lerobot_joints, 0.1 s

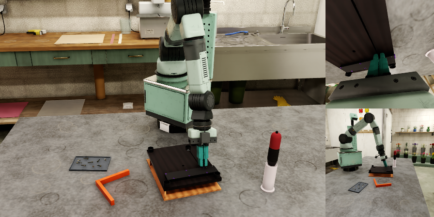R joints -46 49 8 118 50 -11 -50, 302 346 74, 23 23 -94, -74 67 -2, 6. Camera 1141 840 712, -71 -58 -40, -63 78 0
{"j1.pos": -45.7, "j2.pos": 49.2, "j3.pos": 8.1, "j4.pos": 118.3, "j5.pos": 50.3, "j6.pos": -10.6, "j7.pos": -49.5, "grip.pos": 6}

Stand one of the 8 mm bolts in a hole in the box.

{"j1.pos": -45.7, "j2.pos": 49.2, "j3.pos": 8.1, "j4.pos": 118.3, "j5.pos": 50.3, "j6.pos": -10.6, "j7.pos": -49.5, "grip.pos": 22}
